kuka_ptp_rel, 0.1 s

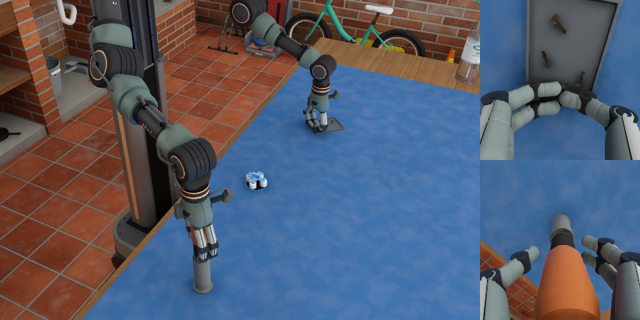R joints 28 30 51 26 -82 11, 520 -510 145, 1 0 -100, 87 -50 1, 53, tips 0 -36 145, 12 35 147, -12 35 146. L joints 16 2 54 2 -69 144, 471 254 3, 0 0 -100, 83 -56 0, 0, tips 0 8 130, 12 -7 131, -12 -7 128. Torso joints 889. Base. Camera 958 -1062 924, -41 68 -61, 85 53 1

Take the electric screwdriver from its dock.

R: PTP_REL {A1 0.43, A2 -0.22, A3 -1.26, A4 -0.22, A5 0.76, A6 -0.41}
R: GRIP(44.9)
R: SET_thumb({thumb_x 0.0, thumb_y 1.0, thumb_z 0.0})
R: SET_index({index_x 0.0, index_y -0.9, index_z 0.0})
R: SET_middle({middle_x 0.0, middle_y -1.0, middle_z 0.0})
L: PTP_REL {A1 0.11, A2 -0.05, A3 -0.18, A4 -0.08, A5 0.03, A6 0.03}
L: GRIP(0.3)
L: SET_middle({middle_x 0.0, middle_y 1.4, middle_z -0.3})
